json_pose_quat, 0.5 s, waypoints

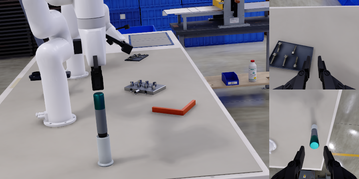R 252 -718 265, -1 0 -100, 9 -100 0, 50. L 338 578 80, 65 -31 -70, -30 -94 15, 20. Camera 347 -1870 588, 1 95 -30, 100 -3 -7
{"right": {"position": [0.252, -0.718, 0.265], "rotation": [0.001, -0.999, -0.045, 0.003], "gripper": 0.050}, "left": {"position": [0.338, 0.578, 0.080], "rotation": [0.125, 0.915, -0.112, 0.368], "gripper": 0.020}}

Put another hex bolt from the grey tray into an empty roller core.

{"right": {"rotation": [0.001, -0.999, -0.045, 0.002]}, "left": {"position": [0.336, 0.600, 0.064], "rotation": [0.122, 0.903, -0.120, 0.393]}}
